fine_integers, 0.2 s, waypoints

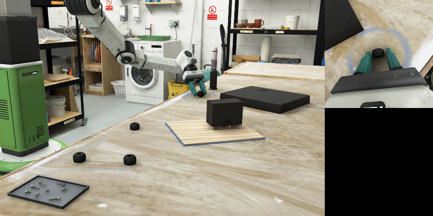R 667 439 23, 56 -47 -68, -64 -77 -1, 44. Base. Camera 1249 -1096 375, -44 86 -26, 89 46 0
66749,43919,2328,24989,-9099,10882,4361,0,0,0

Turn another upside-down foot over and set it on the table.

66934,43860,2542,25410,-9230,10172,4361,0,0,0
